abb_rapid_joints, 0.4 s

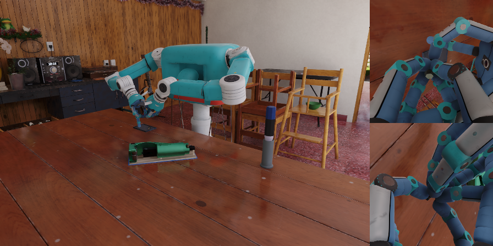R joints 51 47 -56 116 -98 54 -111, 385 -41 875, 0 71 -71, 100 -1 -1, 11, tips 0 -12 110, 76 0 122, 0 12 110, -84 0 118. L joints 66 40 -69 112 -101 47 37, 383 -31 890, 1 -70 -71, 71 -50 50, 1, tips 0 6 124, 8 0 123, 0 -9 124, -8 0 123. Torso joints 408. Base. Camera 1146 902 1216, -71 -64 -30, -67 75 -2
T_ROB_R: MoveAbsJ [50.8,46.7,-55.9,116.4,-98.2,54.4,-111.2], vmax, fine, tool0;
T_ROB_R: g_MoveTo 10.9;
T_ROB_R: Set_thumb [0.0,-12.3,110.5];
T_ROB_R: Set_index [76.1,0.0,122.0];
T_ROB_R: Set_middle [0.0,11.9,110.4];
T_ROB_R: Set_ring [-83.8,0.0,118.3];
T_ROB_L: MoveAbsJ [65.8,39.7,-68.9,112.5,-101.3,46.5,36.6], vmax, fine, tool0;
T_ROB_L: g_MoveTo 1.5;
T_ROB_L: Set_thumb [0.0,5.7,124.3];
T_ROB_L: Set_index [8.3,0.0,123.2];
T_ROB_L: Set_middle [0.0,-9.2,123.5];
T_ROB_L: Set_ring [-7.9,0.0,123.3];
Set_torso [407.6];
Set_base [0.0,0.0,0.0];

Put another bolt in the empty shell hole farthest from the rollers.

T_ROB_R: MoveAbsJ [49.6,49.4,-54.9,117.2,-95.9,54.2,-113.6], vmax, fine, tool0;
T_ROB_R: g_MoveTo 15.5;
T_ROB_R: Set_thumb [0.0,-14.4,111.5];
T_ROB_R: Set_index [94.6,0.0,109.8];
T_ROB_R: Set_middle [0.0,14.5,111.4];
T_ROB_R: Set_ring [-94.5,0.0,109.8];
T_ROB_L: g_MoveTo 0.0;
T_ROB_L: Set_thumb [0.0,-1.1,121.3];
T_ROB_L: Set_index [3.1,0.0,120.6];
T_ROB_L: Set_middle [-1.0,-2.2,120.5];
T_ROB_L: Set_ring [-2.4,0.0,120.6];
